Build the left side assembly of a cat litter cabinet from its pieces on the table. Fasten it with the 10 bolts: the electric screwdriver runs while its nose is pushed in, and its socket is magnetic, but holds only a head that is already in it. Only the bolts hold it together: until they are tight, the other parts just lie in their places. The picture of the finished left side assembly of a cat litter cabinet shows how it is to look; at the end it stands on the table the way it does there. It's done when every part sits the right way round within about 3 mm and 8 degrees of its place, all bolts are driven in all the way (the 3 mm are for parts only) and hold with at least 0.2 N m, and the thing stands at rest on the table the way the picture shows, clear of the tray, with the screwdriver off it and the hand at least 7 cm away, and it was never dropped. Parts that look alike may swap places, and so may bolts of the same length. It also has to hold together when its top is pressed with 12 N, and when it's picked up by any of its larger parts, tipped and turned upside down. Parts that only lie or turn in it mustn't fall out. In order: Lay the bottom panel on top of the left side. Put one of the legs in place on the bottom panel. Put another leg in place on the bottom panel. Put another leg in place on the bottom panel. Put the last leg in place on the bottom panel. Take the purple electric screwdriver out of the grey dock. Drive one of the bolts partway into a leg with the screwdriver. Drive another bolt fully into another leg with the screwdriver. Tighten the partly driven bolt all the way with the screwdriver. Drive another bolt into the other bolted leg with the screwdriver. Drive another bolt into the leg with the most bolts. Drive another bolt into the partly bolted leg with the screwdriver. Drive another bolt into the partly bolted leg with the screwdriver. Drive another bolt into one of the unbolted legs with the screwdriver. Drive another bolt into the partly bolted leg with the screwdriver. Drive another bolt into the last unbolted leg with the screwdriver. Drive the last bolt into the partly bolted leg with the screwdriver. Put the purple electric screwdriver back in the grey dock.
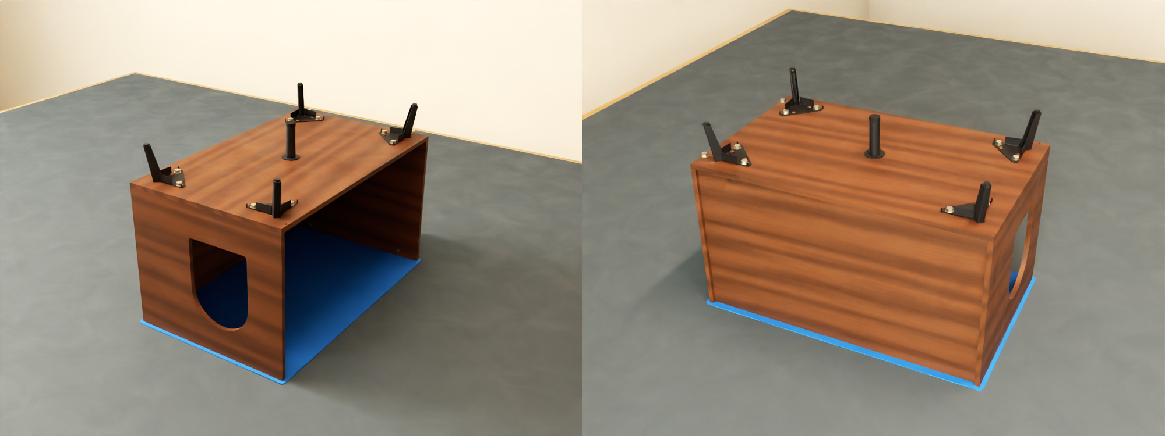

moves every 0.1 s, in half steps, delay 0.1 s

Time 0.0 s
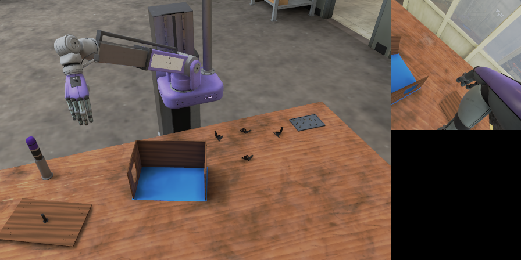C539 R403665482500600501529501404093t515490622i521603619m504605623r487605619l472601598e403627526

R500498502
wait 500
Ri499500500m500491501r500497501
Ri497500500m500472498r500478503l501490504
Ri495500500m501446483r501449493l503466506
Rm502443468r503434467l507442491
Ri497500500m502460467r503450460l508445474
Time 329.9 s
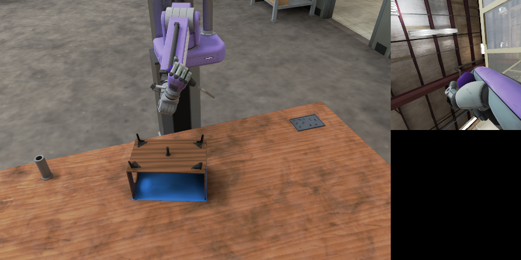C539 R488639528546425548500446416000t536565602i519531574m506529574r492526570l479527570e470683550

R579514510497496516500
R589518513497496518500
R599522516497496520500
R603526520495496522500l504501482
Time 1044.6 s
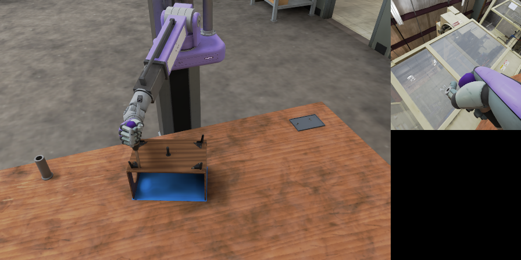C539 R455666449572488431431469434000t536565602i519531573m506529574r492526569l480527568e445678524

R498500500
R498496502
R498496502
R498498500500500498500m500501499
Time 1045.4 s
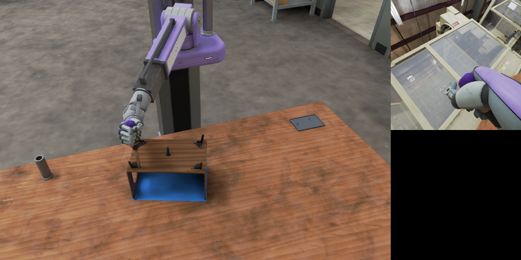C539 R455665449571487431431470434000t536565602i519531573m506529574r492526569l480527568e445677524

hold
hold
hold
hold
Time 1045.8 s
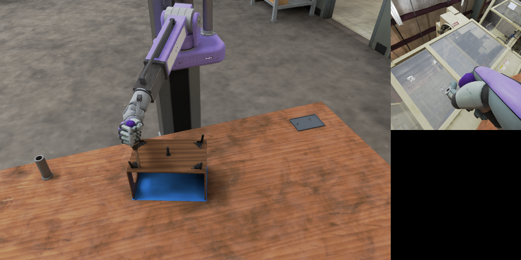C539 R455665449571487431431470434000t536565602i519531574m506529574r491526569l480527568e445677524

Rm500500499
hold
hold
R502500502500500500500m500499499l503500485
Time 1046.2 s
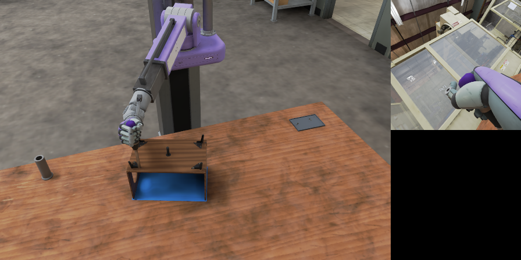C539 R455665449571487431431470434000t536565602i519531574m505529574r491526569l480527568e445677524

R508500506498500504500
R515500513493500510500
R523500525487500515500
R532502534481500519500
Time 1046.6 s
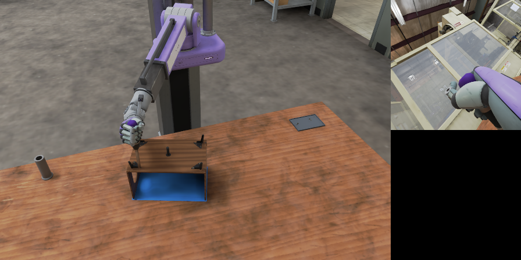C539 R457666450572488432433464435000t536565602i519531574m505528574r491526569l480527568e446679526

R536506536479500523500i501500494
R538510536479500525500
R540514536479498525500t498504498
R538516536479498523500
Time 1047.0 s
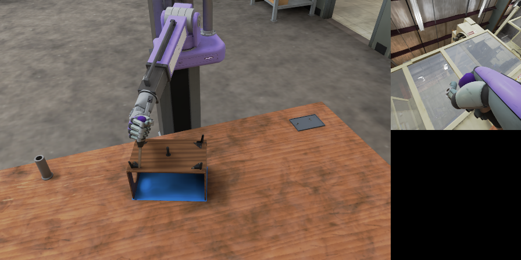C539 R465667457574490433440445442000t536565602i519532573m505528574r491526569l480527568e450683529

R534520532479498523500m500500498r500503485
R530518528483500519500
R523516521487500515500i501499494
R515510515491498511500
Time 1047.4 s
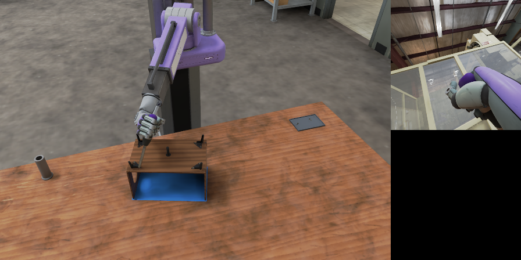C539 R472671464575493434450429451000t536565602i519532573m505529574r492526569l480527569e452689532

R506500506
R500492502m500501499r500503484
R500486502
R500484502
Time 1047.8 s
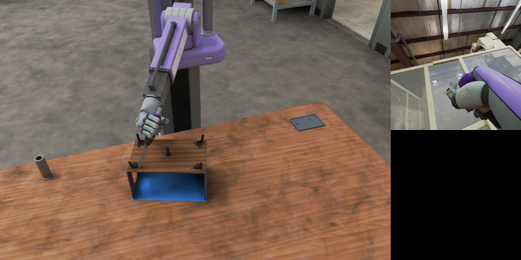C539 R473671465576493435452426453000t536565602i519532574m505529574r492526569l480527568e452688532

R500488502
Rt498503498
hold
hold
Ri501498494m500500499
Rt498503499
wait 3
Rm500499498
hold
Ri501499493r499503484
hold
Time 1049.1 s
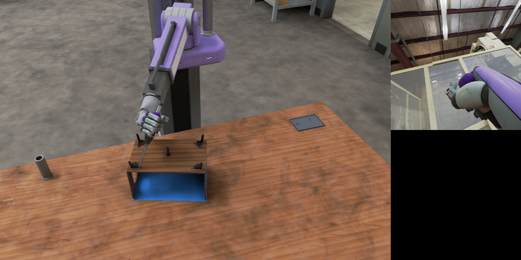C539 R473670465576493435452426452000t536565602i519531573m505529574r492526569l480527568e452688532

Rm500500499
hold
hold
Rr500503484
hold
hold
hold
hold
hold
hold
Rm500501499
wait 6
Rm501500499
hold
hold
hold
hold
Rm500499499
Rl502500486
hold
Rt498503498m499500498
hold
hold
hold
hold
Rl503501485
hold
hold
hold
Rm501500499
hold
hold
hold
Rm500501499
hold
Ri500499493
hold
hold
hold
Ri501499493m500500499
Rl502500485
hold
hold
hold
hold
hold
Rm499499498l503500485
hold
hold
hold
hold
Rm501500499
hold
Rr500503483
hold
Ri502499493
hold
hold
Rl503501485
Ri501499493
hold
Rm500501499
hold
hold
Rt498504498
Rl503500485
hold
hold
Ri500499493
Rm499500499
Rl502500485
hold
hold
Rm500499498
hold
Rm501499499
Ri501499493m501500499
hold
Rl503501485
hold
Rt498503499
Rr499503484
hold
hold
hold
hold
Rl503500485
Rt498504498
hold
hold
Rr500503484
hold
Rm500501498
Ri502499493
Rt498504497
Rl502500485
hold
hold
Rm499500499
Ri501499493
Rl503501485
hold
Rm500500499
Rt498503499
hold
Ri500499493m501500499
hold
hold
Rm500499499
hold
R500494502
R502484504
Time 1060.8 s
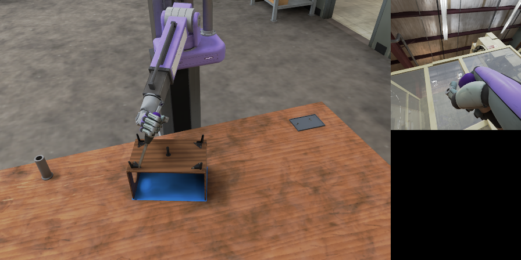C539 R473670465576493435452426452000t536565602i519531573m506528574r492526569l480527568e452687532

R504474506l502500485
R517474509500498502500m500500498
R529478512502494500500i501499494
R545486518502488498500
